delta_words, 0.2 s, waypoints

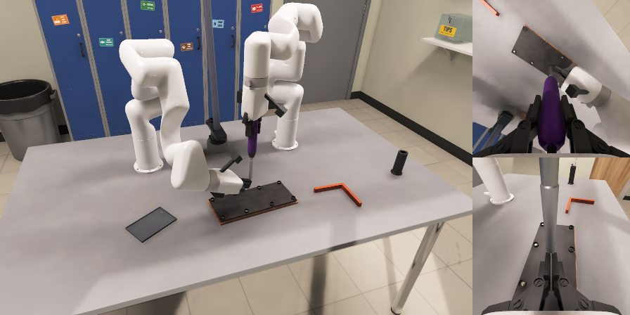R 43 705 941, 76 43 49, 54 0 -84, 2. L 65 492 957, 0 100 -1, -52 -1 -86, 30. Camera 816, 1 54 84, 100 -2 0

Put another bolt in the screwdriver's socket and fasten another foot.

R up 2 away 1 tipaway 0 close 2 L up 1 close 30
